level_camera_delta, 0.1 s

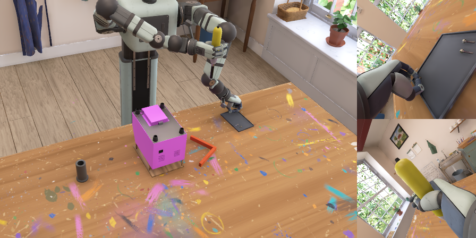R 235 741 1377, 93 -5 35, 35 0 -94, 0, tips 11 47 97, 17 37 102, 4 33 100, -10 37 101. L 363 1218 1578, 10 99 3, -94 10 -32, 0, tips 15 -34 89, 16 -45 91, 6 -38 53, -8 -36 47. Base. Camera 1218, 4 63 78, 100 -7 0

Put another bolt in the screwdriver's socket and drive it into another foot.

R503498503500500500501t505516490i498487493m500499499r500499499 L500501499500500500500t500497498i500504498m500500500r500501500 B500500500
